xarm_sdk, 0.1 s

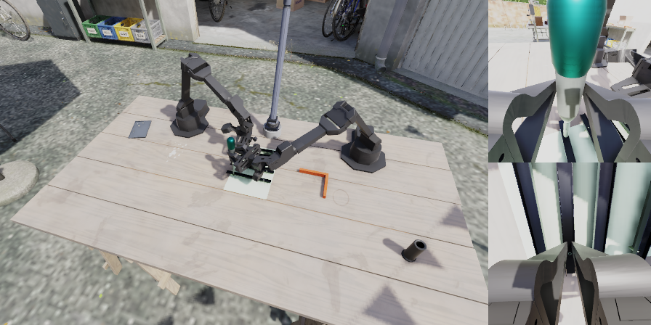R 196 -92 792, 0 0 -100, 100 0 0, 5. L 344 -106 912, -33 -91 -25, -94 34 0, 29. Camera 1066 196 1683, -64 -22 -73, -29 96 -3
right.set_servo_cartesian([196.4, -91.6, 791.8, -179.9, 0.0, 89.9])
right.set_gripper_position(69)
left.set_servo_cartesian([344.4, -106.0, 911.9, 178.9, -75.3, -108.7])
left.set_gripper_position(373)

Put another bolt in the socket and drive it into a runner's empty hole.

right.set_servo_cartesian([196.4, -91.7, 792.0, -179.8, 0.1, 89.9])
right.set_gripper_position(71)
left.set_servo_cartesian([344.8, -105.4, 912.1, 179.0, -75.3, -108.9])
left.set_gripper_position(244)
